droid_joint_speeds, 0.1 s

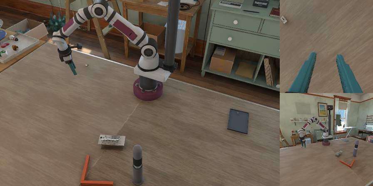R joints 68 43 88 -32 65 -29, 116 -421 851, -23 0 -97, 72 68 -16, 41. Camera 989 457 1718, -66 -34 -67, -45 89 -1

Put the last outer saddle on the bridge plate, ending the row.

[0.65, 0.04, -0.03, 0.38, -0.28, 0.28, 0.49]
